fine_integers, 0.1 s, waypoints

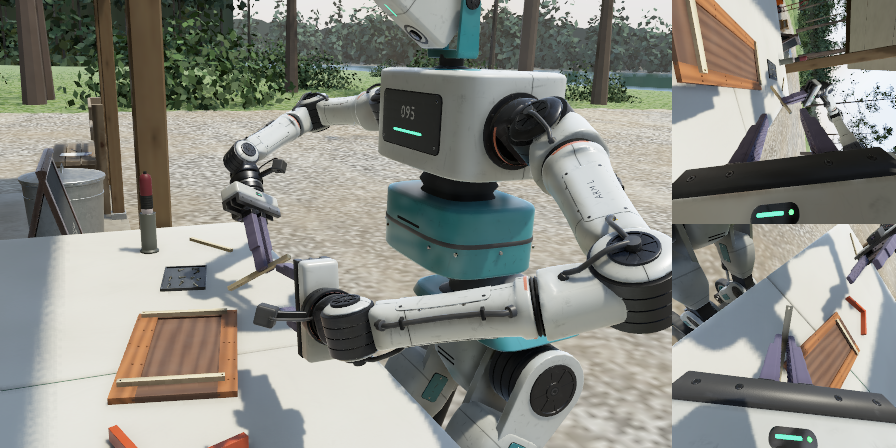R 351 -186 855, 0 70 -71, 79 44 43, 10. L 393 98 912, -1 -98 -18, 0 -18 98, 56. Base. Camera 656 948 1257, -36 -90 -26, -93 37 2
35097,-18639,85546,-11517,-23678,-9675,974,39322,9752,91200,17545,-51,-38,5620,0,0,0

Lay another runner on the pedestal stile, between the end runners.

36143,-12042,87570,-7019,-23783,-14115,0,40020,7058,91004,15702,-5,54,5620,-4,-1,-8
